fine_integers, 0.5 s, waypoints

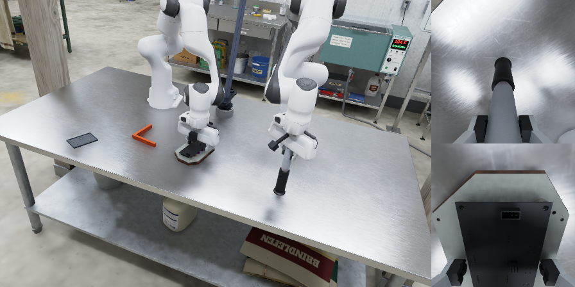R 404 12 34, 0 0 -100, 18 98 0, 78. L 514 421 182, 0 0 -100, -57 -82 0, 32. Camera 1554 472 842, -80 -26 -54, -36 93 8
40380,1243,3389,-2779,-31269,9,7832,51390,42055,18197,29954,-9411,-1,3188

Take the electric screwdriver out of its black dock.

40920,-156,5889,-2786,-31271,-17,3832,51427,42089,18224,29972,-9430,40,0
